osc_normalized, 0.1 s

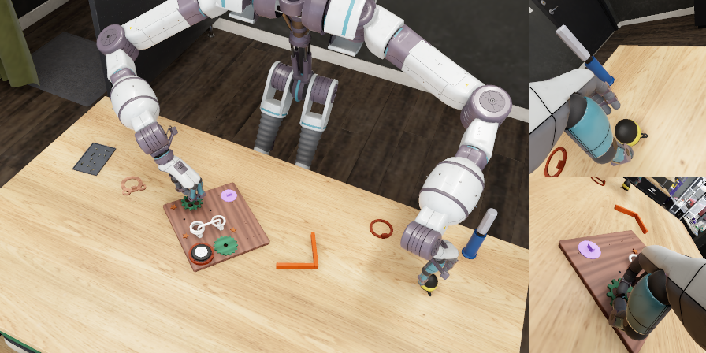R 559 -128 793, 0 0 -100, 15 99 0, 0, tips 25 45 132, 27 72 135, 9 56 79. L 511 692 836, 0 0 -100, 86 -51 0, 72, tips 21 -12 153, 30 -104 155, 6 -105 154. Base. Camera 1550 543 2149, -64 -26 -72, -43 90 5

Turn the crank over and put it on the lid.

[0.004, -0.005, -0.006, 0.006, -0.012, 0.014, 0.99, 0.000, 0.000, 0.000, 0.000, 0.000, 0.000, 0.000, 0.000, 0.000, 0.000, 0.000, 0.000, 0.000, 0.000, 0.000, -0.22, 0.000, 0.000, 0.000, 0.000, 0.000, 0.000, 0.000, 0.000, 0.000, 0.000, 0.000, 0.000]
